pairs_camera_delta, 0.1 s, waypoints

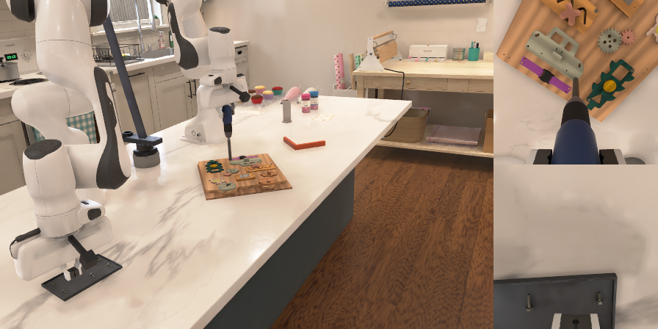R -373 230 939, 7 94 35, -67 30 -68, 2. L -70 -180 1536, 6 94 35, -68 29 -67, 35. Camera 567, -6 -94 -35

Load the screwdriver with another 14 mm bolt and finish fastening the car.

R: position x=+0 y=-6 z=-2 rotation rx=+0.2 ry=-0.8 rz=-0.3 grip=-2 | L: position x=+0 y=+2 z=+1 rotation rx=-0.2 ry=+0.0 rz=+0.0 grip=-10
